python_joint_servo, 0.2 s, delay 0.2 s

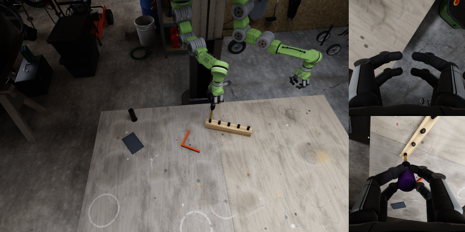R joints -16 36 61 13 53 -141 50, 624 -45 288, 1 -3 -100, 94 34 0, 6, tips 20 -11 145, 18 11 146, -18 10 145, -18 -12 145. L joints 50 10 68 18 40 -119 21, 409 588 136, -1 0 -100, -86 -51 1, 16, tips 18 16 131, 18 -16 131, -18 -16 131, -18 16 131. Torso joints 729. Base. Camera 1436 -253 1286, -59 -3 -81, 4 100 -7
right.servo_j([-0.286, 0.624, 1.061, 0.227, 0.919, -2.454, 0.875])
right.gripper.move(0.006)
right.move_thumb(0.020, -0.011, 0.145)
right.move_index(0.018, 0.011, 0.146)
right.move_middle(-0.018, 0.010, 0.145)
right.move_ring(-0.018, -0.012, 0.145)
left.servo_j([0.872, 0.178, 1.190, 0.318, 0.704, -2.077, 0.367])
left.gripper.move(0.016)
left.move_thumb(0.018, 0.016, 0.131)
left.move_index(0.018, -0.016, 0.131)
left.move_middle(-0.018, -0.016, 0.131)
left.move_ring(-0.018, 0.016, 0.131)
torso.move(0.729)
base.move(0.000, 0.000, 0.000)

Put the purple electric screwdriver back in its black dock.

right.servo_j([-0.270, 0.647, 1.089, 0.192, 0.943, -2.486, 0.883])
right.gripper.move(0.000)
right.move_thumb(0.018, 0.002, 0.138)
right.move_index(0.018, -0.012, 0.134)
right.move_middle(-0.018, -0.011, 0.134)
right.move_ring(-0.018, 0.013, 0.132)
left.servo_j([0.872, 0.175, 1.192, 0.320, 0.704, -2.077, 0.368])
left.move_thumb(0.018, 0.015, 0.131)
left.move_ring(-0.018, 0.015, 0.131)
